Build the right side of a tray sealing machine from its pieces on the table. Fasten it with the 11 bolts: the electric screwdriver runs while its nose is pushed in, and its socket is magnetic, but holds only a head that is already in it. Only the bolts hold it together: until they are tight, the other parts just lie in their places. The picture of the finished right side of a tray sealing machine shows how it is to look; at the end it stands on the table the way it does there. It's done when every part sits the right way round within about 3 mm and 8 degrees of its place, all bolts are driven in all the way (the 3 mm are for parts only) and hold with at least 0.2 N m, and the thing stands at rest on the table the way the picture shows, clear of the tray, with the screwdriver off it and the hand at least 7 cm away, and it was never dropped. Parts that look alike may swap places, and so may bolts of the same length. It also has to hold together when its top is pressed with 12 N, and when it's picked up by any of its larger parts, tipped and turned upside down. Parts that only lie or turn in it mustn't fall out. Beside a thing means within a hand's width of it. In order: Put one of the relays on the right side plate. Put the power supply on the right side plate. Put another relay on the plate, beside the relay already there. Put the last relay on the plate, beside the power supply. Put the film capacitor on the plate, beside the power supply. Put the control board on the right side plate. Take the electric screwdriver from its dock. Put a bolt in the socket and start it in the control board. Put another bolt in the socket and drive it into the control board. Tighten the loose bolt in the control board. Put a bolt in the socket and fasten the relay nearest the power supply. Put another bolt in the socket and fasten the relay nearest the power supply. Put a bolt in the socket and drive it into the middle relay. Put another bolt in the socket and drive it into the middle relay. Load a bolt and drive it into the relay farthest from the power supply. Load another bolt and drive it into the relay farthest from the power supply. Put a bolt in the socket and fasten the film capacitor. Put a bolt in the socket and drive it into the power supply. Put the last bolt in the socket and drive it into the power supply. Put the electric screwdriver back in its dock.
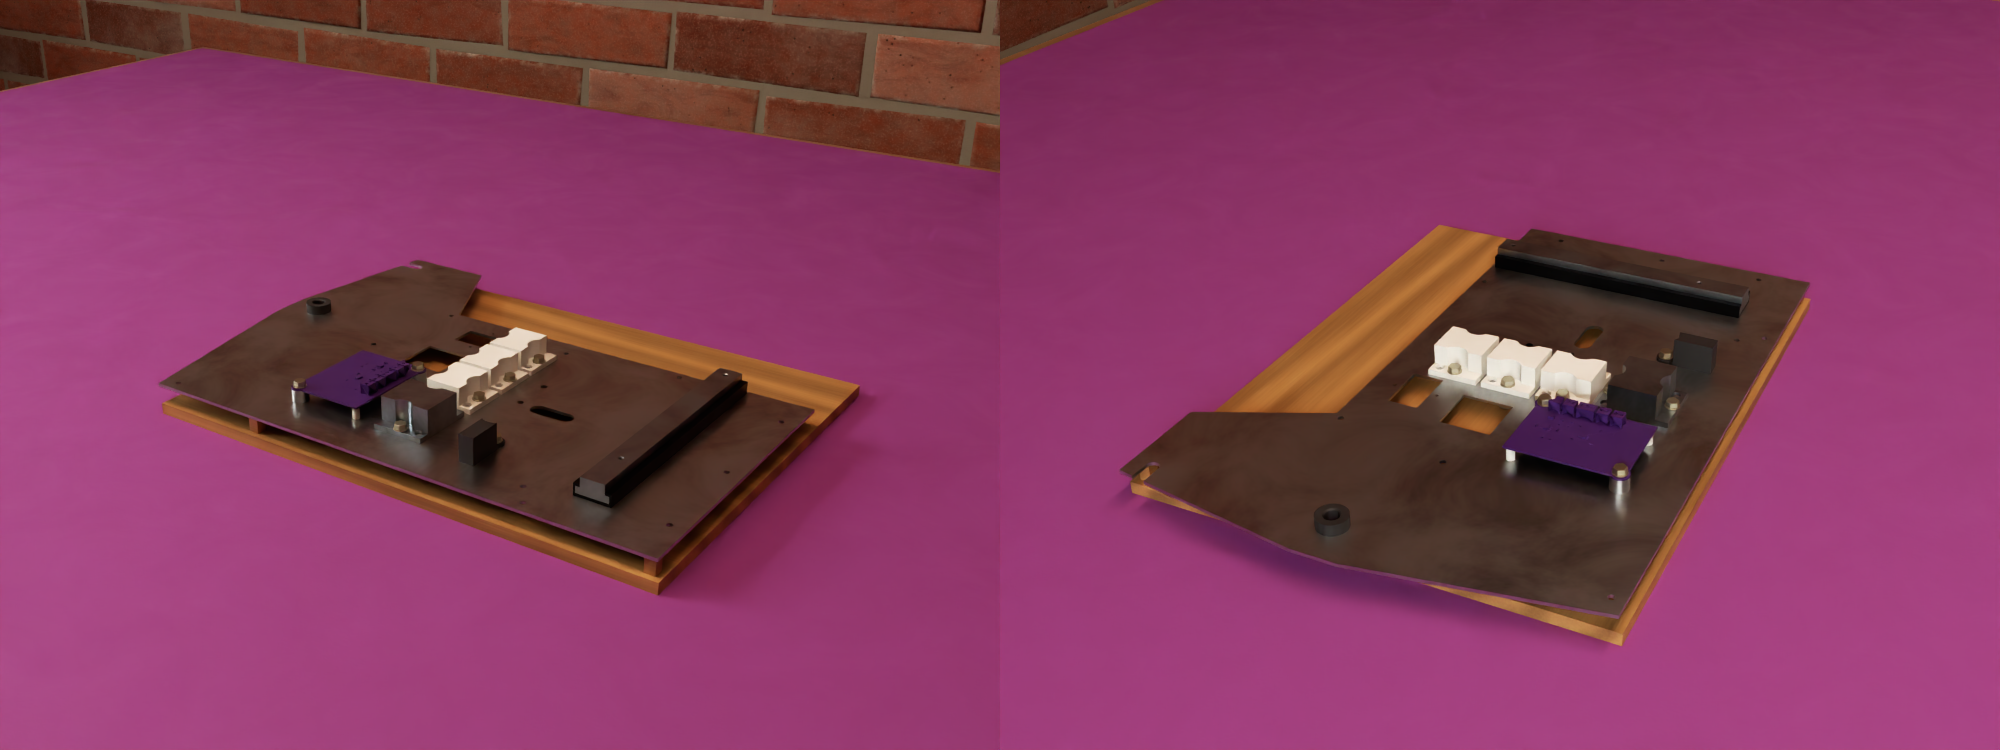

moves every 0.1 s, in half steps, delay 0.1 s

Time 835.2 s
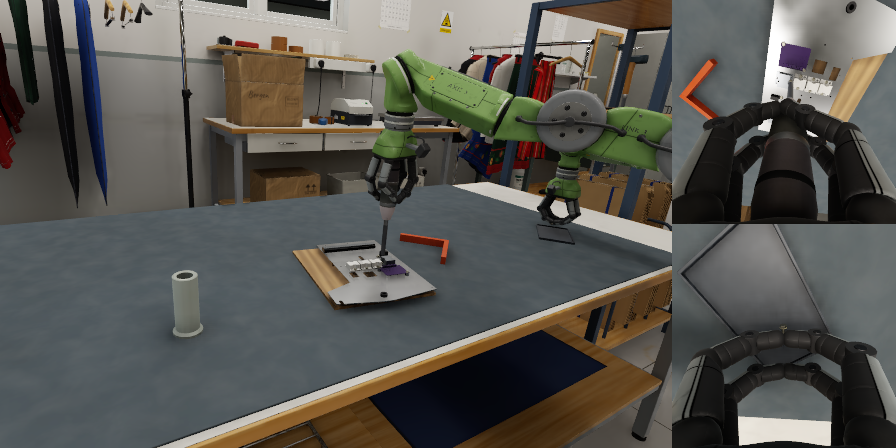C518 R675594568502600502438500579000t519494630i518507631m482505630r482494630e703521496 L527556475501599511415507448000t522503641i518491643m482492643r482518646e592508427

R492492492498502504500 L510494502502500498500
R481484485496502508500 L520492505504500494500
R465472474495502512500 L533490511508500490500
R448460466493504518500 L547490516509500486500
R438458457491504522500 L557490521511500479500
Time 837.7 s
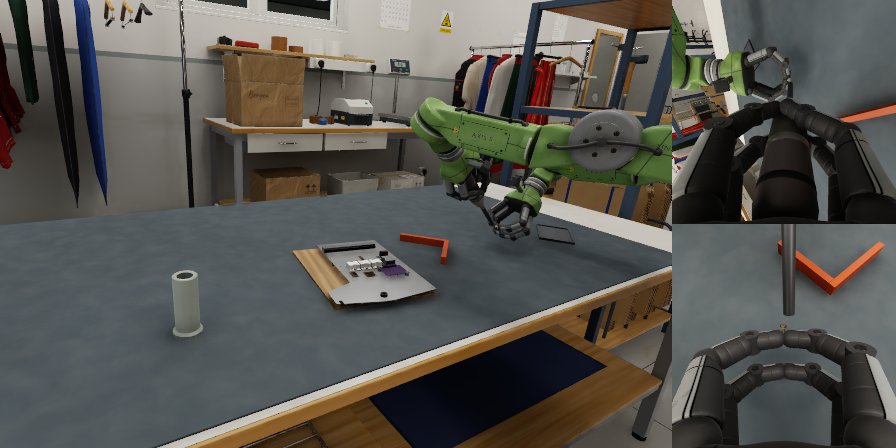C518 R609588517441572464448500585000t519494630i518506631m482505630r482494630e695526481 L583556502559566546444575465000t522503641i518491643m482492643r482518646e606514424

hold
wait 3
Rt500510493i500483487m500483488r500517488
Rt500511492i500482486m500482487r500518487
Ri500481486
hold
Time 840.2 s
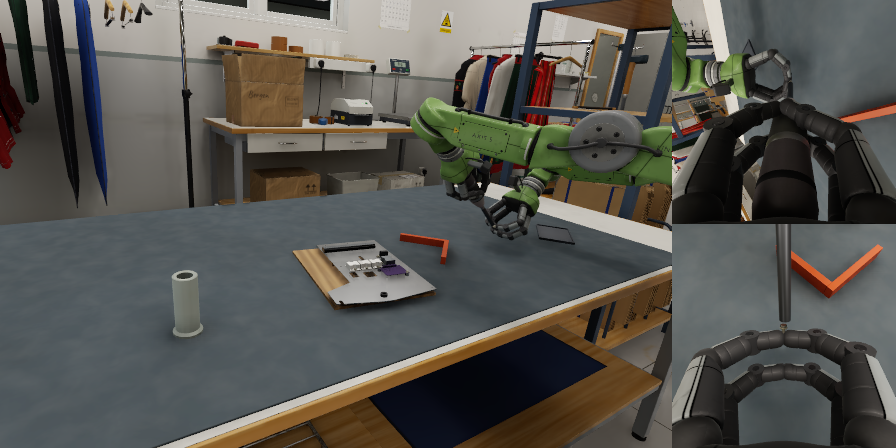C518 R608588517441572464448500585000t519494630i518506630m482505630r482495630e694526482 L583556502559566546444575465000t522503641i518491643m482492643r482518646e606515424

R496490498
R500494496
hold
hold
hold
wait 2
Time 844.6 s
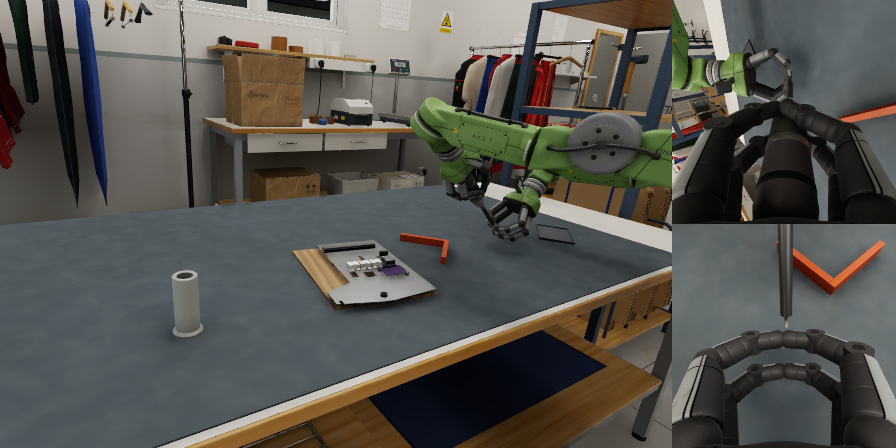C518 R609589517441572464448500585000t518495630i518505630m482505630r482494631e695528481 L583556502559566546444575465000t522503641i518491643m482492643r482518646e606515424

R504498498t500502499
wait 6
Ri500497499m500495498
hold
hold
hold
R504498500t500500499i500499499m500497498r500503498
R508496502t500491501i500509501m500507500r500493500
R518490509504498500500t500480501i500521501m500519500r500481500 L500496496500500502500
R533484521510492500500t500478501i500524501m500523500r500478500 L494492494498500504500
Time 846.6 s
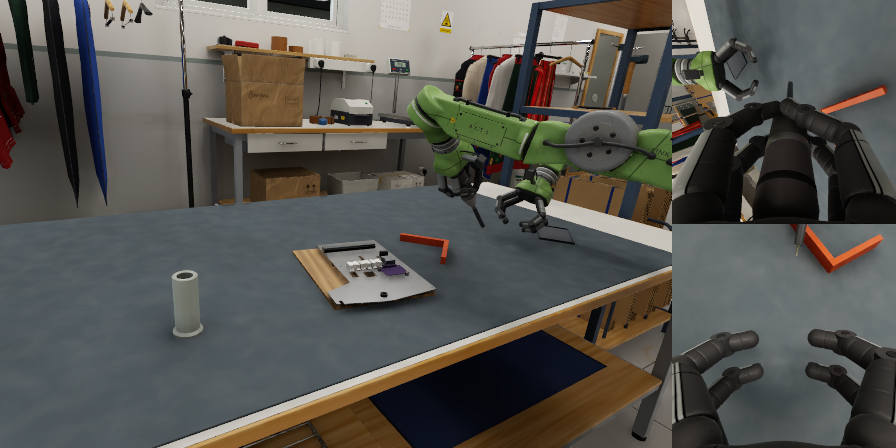C518 R623584528448580469434486574044t518470631i518530631m482529631r482471631e699527483 L575554498552574542437567461000t522503641i518491643m482492643r482518646e604514424

R577466561538452488500 L440482467485500527500
R577466559535452486500 L443480469485500527500
R575468559533452487500 L445482472485500527500
R573470559531450485500 L445484472485500527500
R573470557529448483500 L443486471485500527500
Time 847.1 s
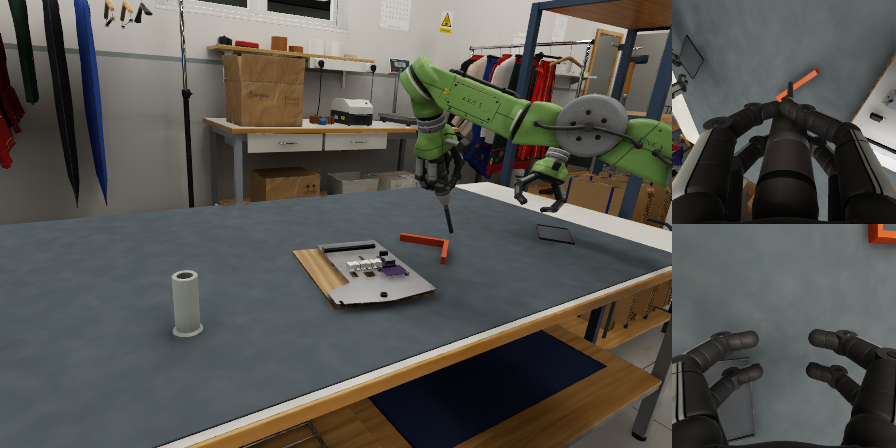C518 R643575545468593481409475532044t518470631i518530631m482530631r482470631e701522489 L558550490533589531423545454000t522503641i518491643m482492643r482518646e599509426

R574470555527446481500 L443488469485500527500
R574470553525448479500 L445492470485500527500
R570472547523450479500 L447496472485500525500
R560474541517456481500 L453502476485500523500
R545480532513466483500 L463510480489500521500
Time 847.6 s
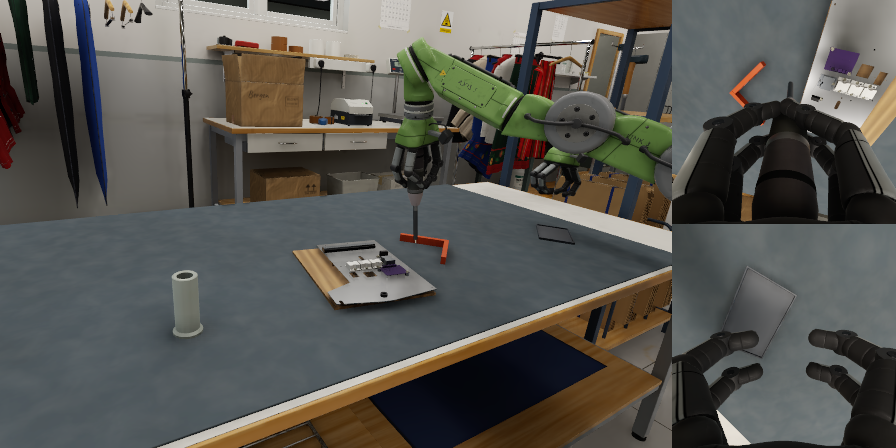C518 R663568560490599495403489480044t518470631i518530631m482530631r482470631e701519494 L541549482512598517416519449000t522503641i518491643m482492643r482518646e595508427

R531488521507476488500 L475518485493500514500
R520494509504486492500 L488520491494500508500
L496516496
R504498498502500500500 L502508498
L504502498
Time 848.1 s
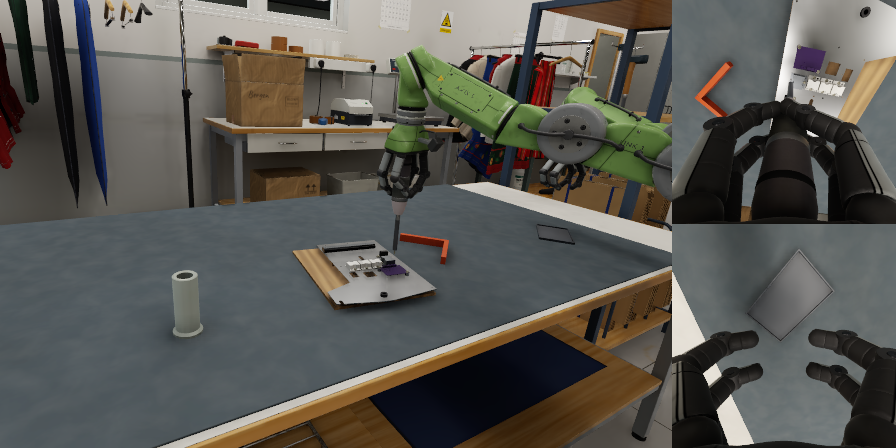C518 R670565566500600500408500461044t518470631i518530631m482530631r482470631e701519497 L534554478501600510415506448000t522503641i518491643m482492643r482518646e594513428

hold
hold
hold
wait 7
L502498498
L502502498
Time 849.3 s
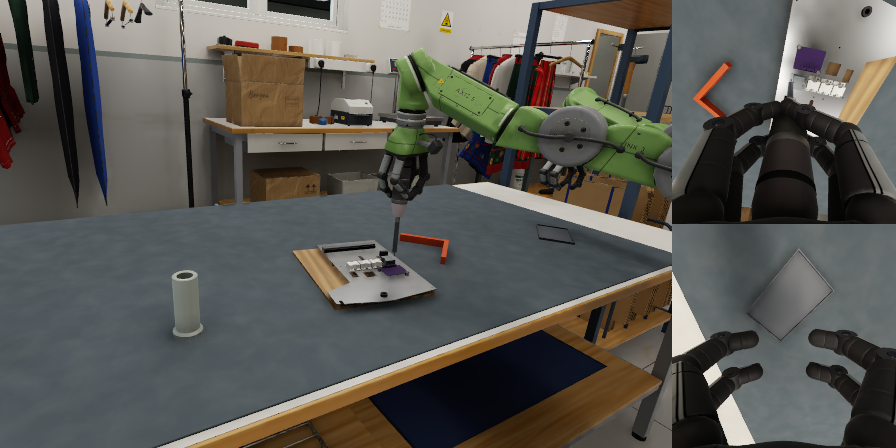C518 R670565566500600501408500461044t518470631i518530631m482530631r482470631e702519496 L534554478501600510415506448000t522503641i518491643m482492643r482518646e595514428

L504506500
L504510500
L502512498
L502508498
hold
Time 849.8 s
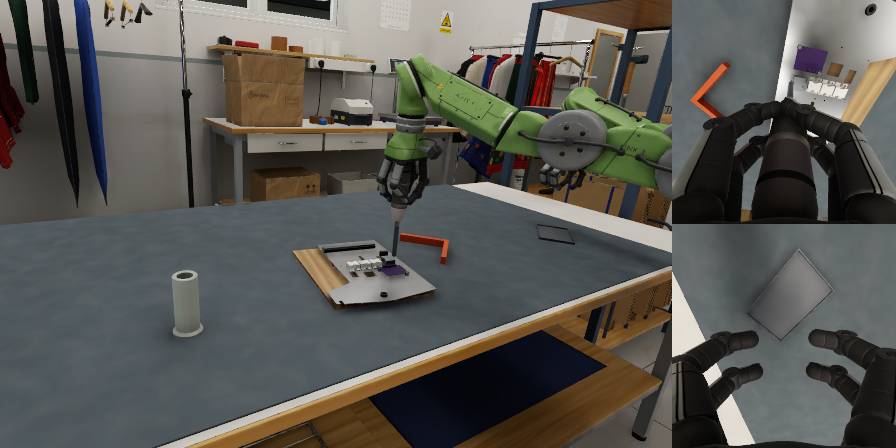C518 R670565566500600501408500461044t518470631i518530631m482530631r482470631e702519496 L534557478501600510415506448000t522503641i518491643m482492643r482518646e595516428

hold
L504496498
hold
hold
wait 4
L502496500
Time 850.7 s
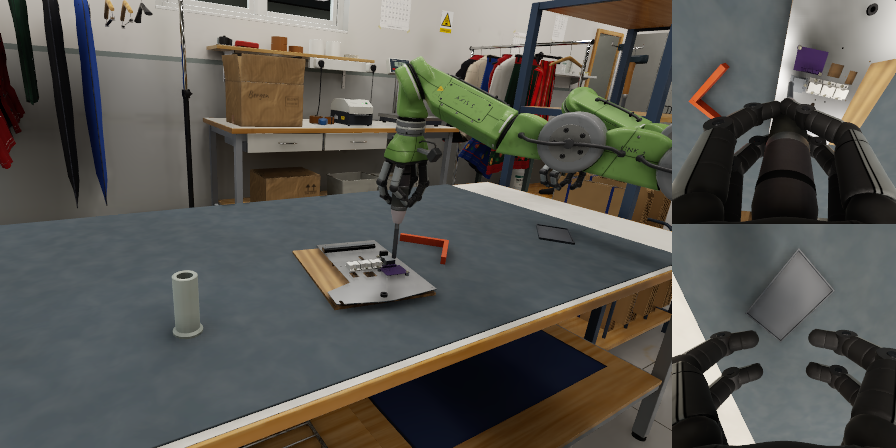C518 R670565566500600501408500461044t518470631i518530631m482530631r482470631e702519496 L534558478501600510415506448000t522503641i518491643m482492643r482518646e595516428

L502502500
L502506498
L504510498
L502510498
L504512498
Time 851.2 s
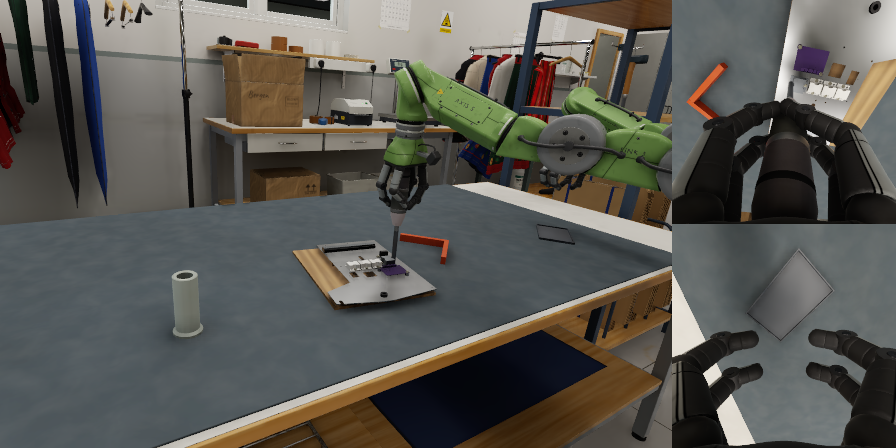C518 R670565566500600501408500461044t518470631i518530631m482530631r482470631e702519496 L534560478501599510415506448000t522503641i518491643m482492643r482518646e595517428

L502510498
L502510498
L502510498
L502510498
L502510498
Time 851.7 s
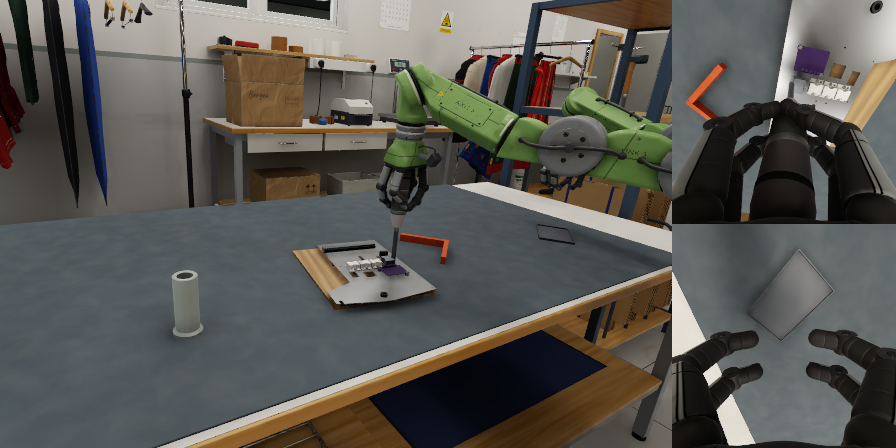C518 R670565566500600501408500461044t518470631i518530631m482530631r482470631e701519496 L534561478501599510415506448000t522502641i518491643m482492643r482518646e595518428

hold
hold
hold
hold
Le504492496
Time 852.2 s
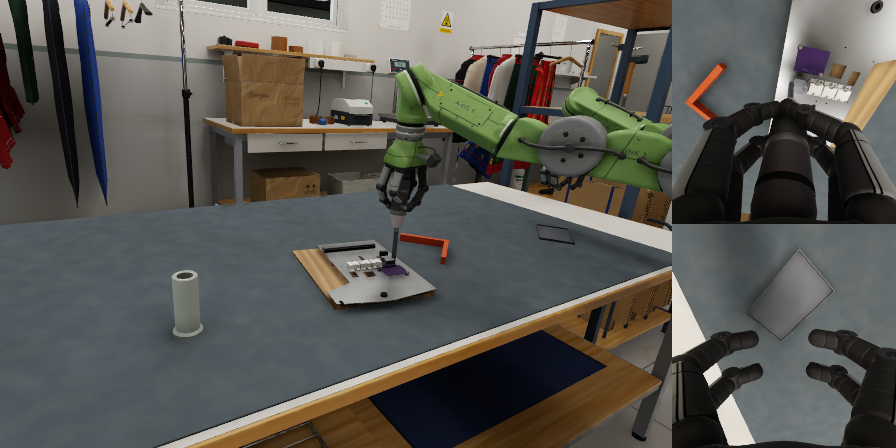C518 R670565566500600501408500461044t518470631i518530631m482530631r482470631e701519496 L534561479501600510415506448000t522502641i518491643m482492643r482518646e595518428

L502510496
hold
L502512498
L502512498
hold
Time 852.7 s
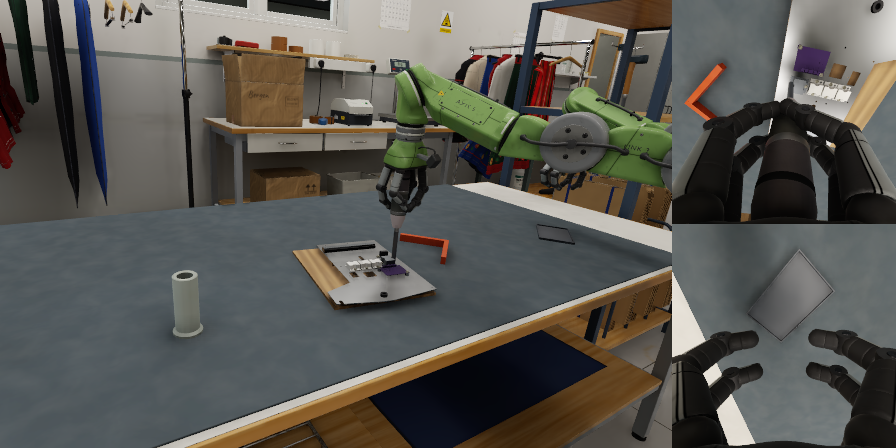C518 R671565566500600501408500461044t518470631i518530631m482530631r482470631e701519496 L534561479501599510415506448000t522502640i518491643m482492643r482518646e595516428

hold
hold
hold
hold
hold
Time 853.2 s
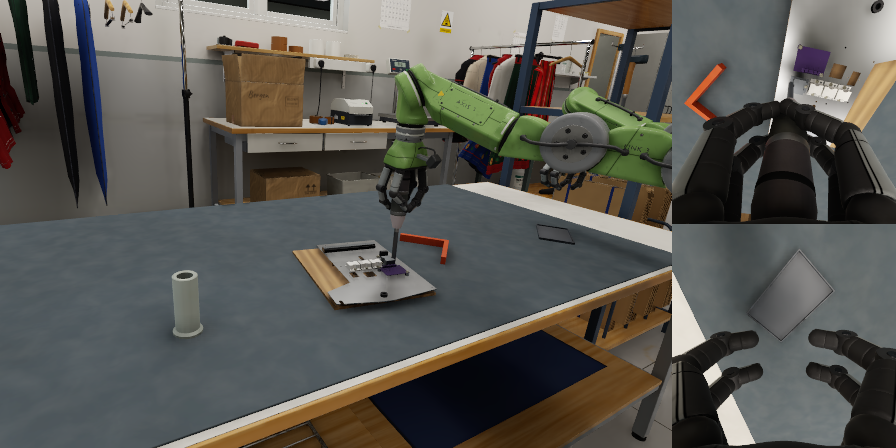C518 R671565566500600501408500461044t518470631i518530631m482530631r482470631e701518496 L534561478501599510415506448000t522502640i518491643m482492643r482518646e595516428

hold
hold
hold
hold
hold
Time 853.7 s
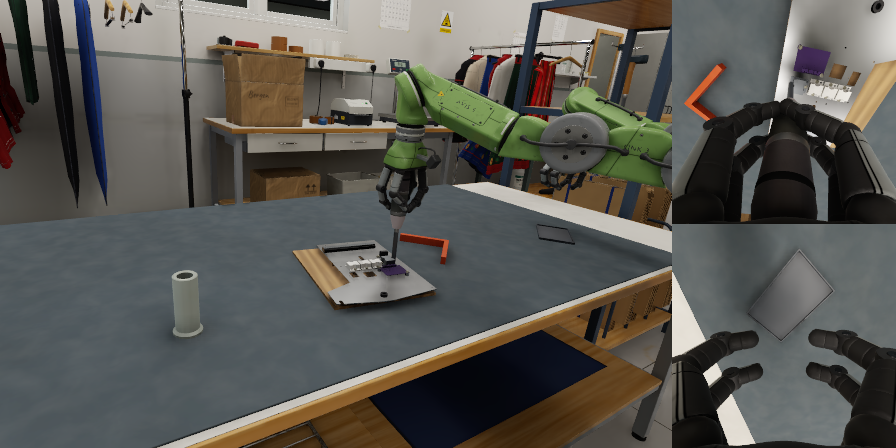C518 R670565566500600501408500461044t518470631i518530631m482530631r482470631e701518496 L534562478501599510415506448000t522502640i518491643m482492643r482518646e595517428

L502510498
hold
hold
hold
hold
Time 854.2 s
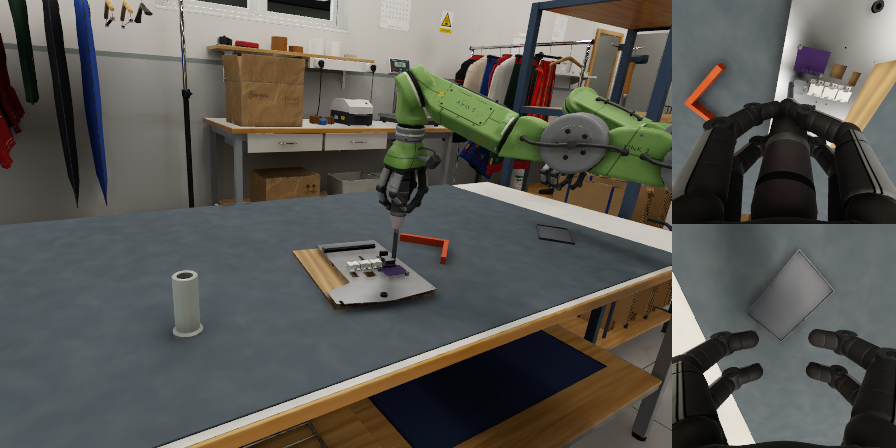C518 R671565566500600501408500461044t518470631i518530631m482530631r482470631e701518496 L534562478501600510415506448000t522502640i518491643m482492643r482518646e595517428

hold
hold
hold
hold
L502510498
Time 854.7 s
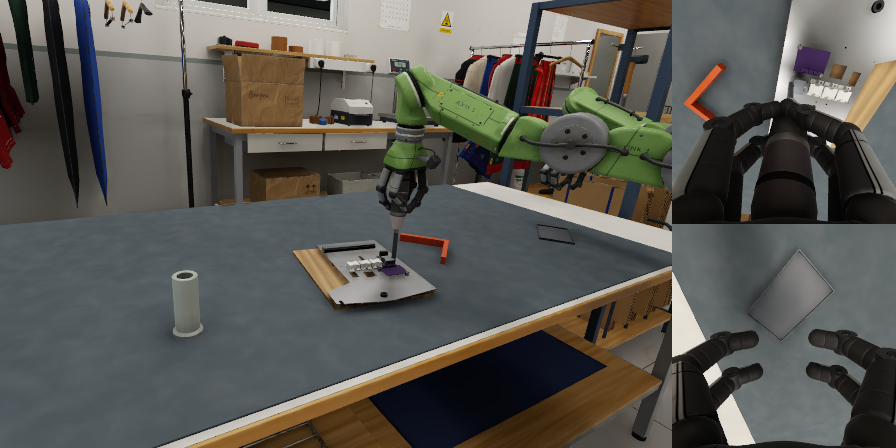C518 R670565566500600501408500461044t518470631i518530631m482530631r482470631e701518496 L534562478501600510415506448000t522502640i518491643m482492643r482518646e595517428

hold
hold
hold
hold
hold
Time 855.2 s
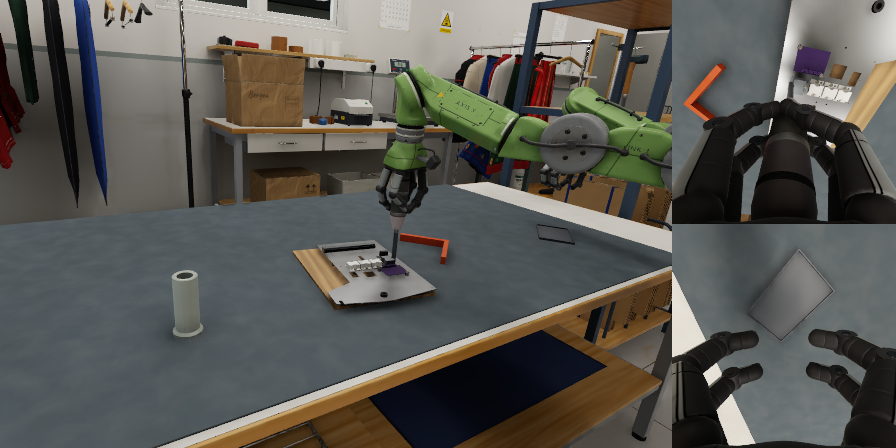C518 R670565566500600501408500461044t518470631i518530631m482530631r482470631e701518496 L534562478501600510415506448000t522502640i518491643m482492643r482518646e595517428

L502510498
hold
L504510498500500500500
hold
hold
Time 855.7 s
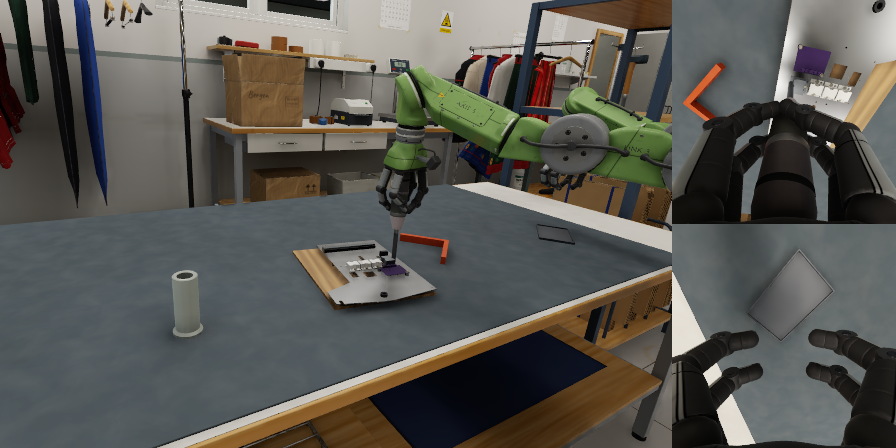C518 R670565566500600501408500461044t518470631i518530631m482530631r482470631e701518496 L534562479500599510415506448000t522502640i518491643m482492643r482518646e596517428

hold
L502504496
L502498496
L504484496
L504468498
L504460500
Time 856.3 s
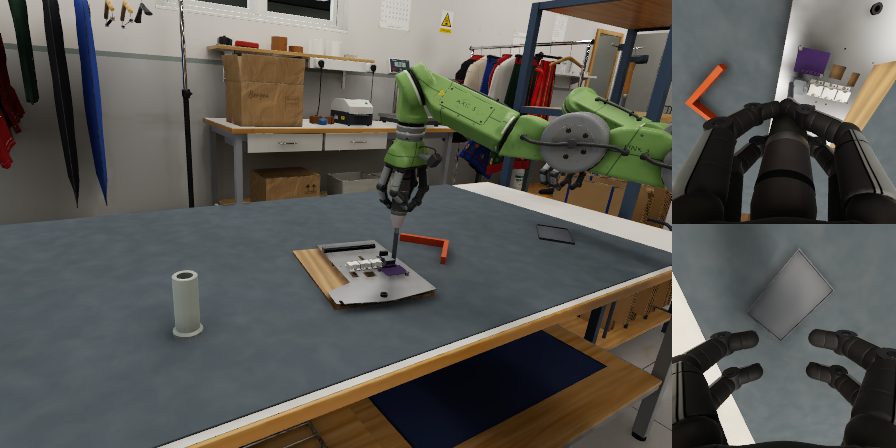C518 R670566566500600501408500461044t518470631i518530631m482530631r482470631e702518496 L535560478501600510415506448000t522503641i518491643m482492643r482518646e596516428

L504464500
L504480498
L502490498
hold
hold
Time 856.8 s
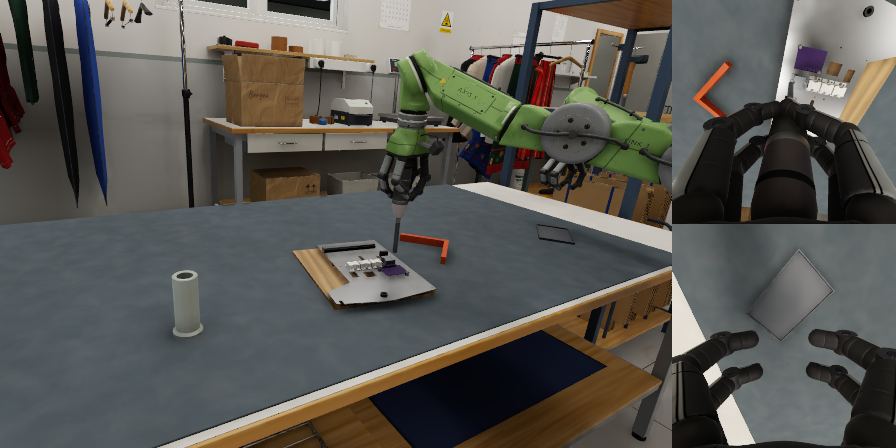C518 R670565566500600501408500461044t518470631i518530631m482530631r482470631e702518496 L535555478501599510415506448000t522503641i518491643m482492643r482518646e595512428

hold
hold
hold
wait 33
L498488498
L490480496
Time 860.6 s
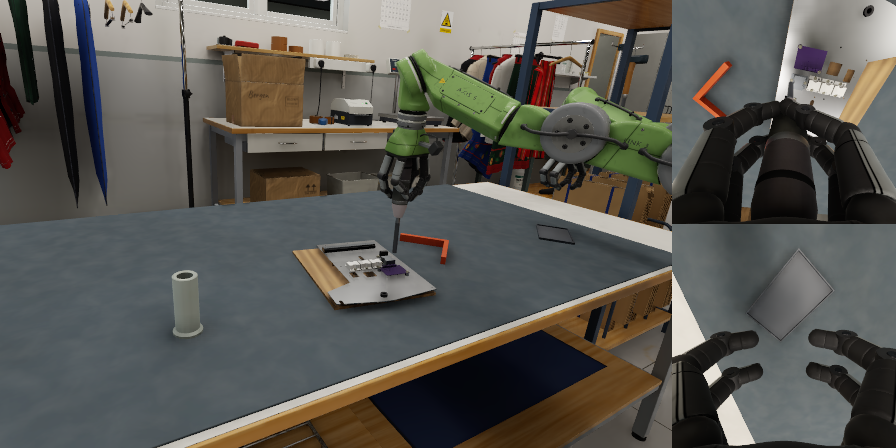C518 R670565566500600501408500461044t518470631i518530631m482530631r482470631e702518496 L535555478501600510415506448000t522503641i518491643m482492643r482518646e595512428

L474462497
L460444498502500500500
L452434498
L452438496
L464450498
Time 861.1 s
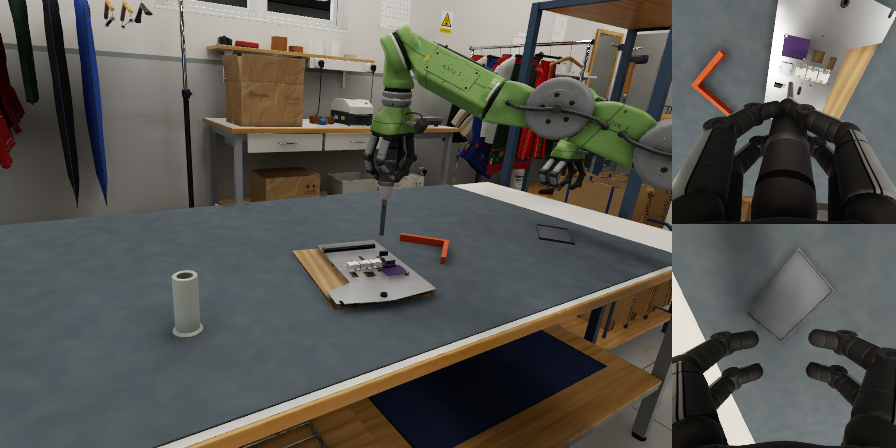C518 R670565566500600501408500461044t518470631i518530631m482530631r482470631e702519496 L525543478501599511415507448000t522503641i518491643m482492643r482518646e588503430

L480466497
L492480498
hold
hold
hold
hold
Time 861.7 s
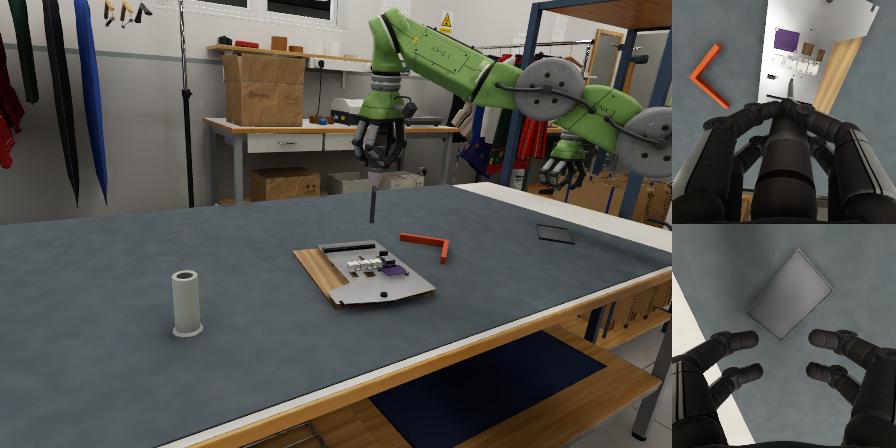C518 R670565566500600501408500461044t518470631i518530631m482530631r482470631e702519496 L520537478501599511415507448000t522503641i518491643m482492643r482518646e583496432

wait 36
R502494500 L504490498
R502484500 L504480498
R502470498e498470504 L504466498
R504458496e498454502 L504454498
R504446498e498444502 L504442498
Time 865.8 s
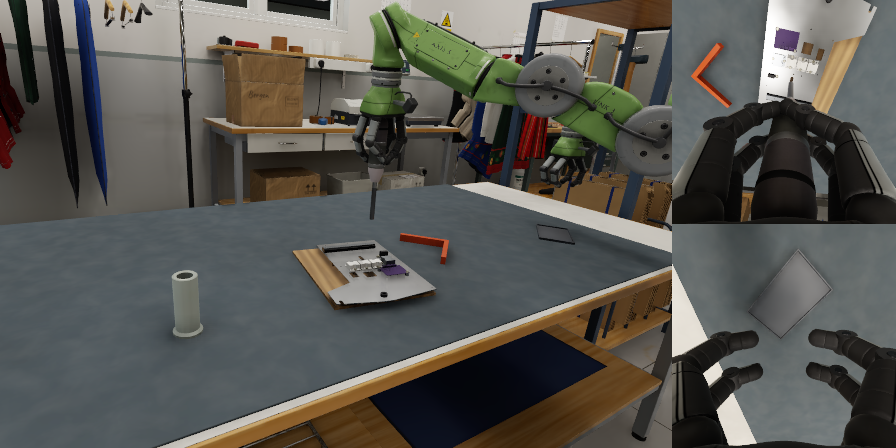C518 R670562566500600501408500461044t518470631i518530631m482530631r482470631e701516496 L520534478501599511415507448000t522503641i518491643m482492643r482518646e583494432

R504442498e498440504 L504438496e496442502
R502434498e498436504 L504432498e498436502
R502434498e498434504 L504432498e498434502
R504436500e498436504 L502432500
R504442498e498442504 L502438498e496440502
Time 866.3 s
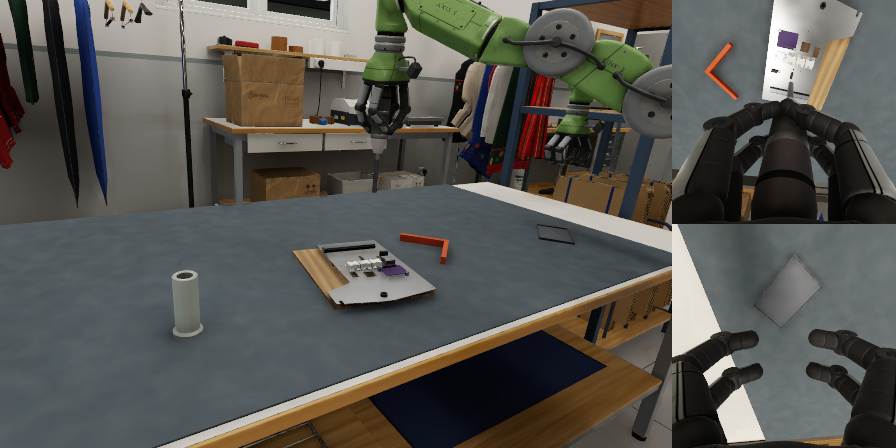C518 R670546566500600501408500461044t518470631i518530631m482530631r482470631e702499496 L520518478501599511415507448000t522503641i518491643m482492643r482518646e583478431

R504450498 L504448498
R502462498e498462504 L504456498e498460502
R502474498 L504472498
R502486500 L504482500
hold
